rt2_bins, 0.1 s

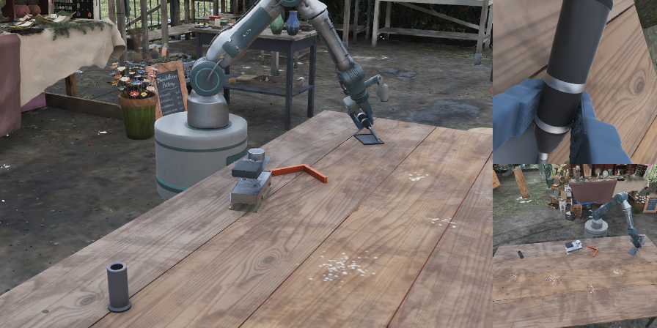R 503 415 49, 13 58 -80, 70 52 49, 30. Base. Camera 1213 -1797 703, -46 82 -34, 87 49 1

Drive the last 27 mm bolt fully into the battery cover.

0 129 127 127 128 128 128 254 128 128 128
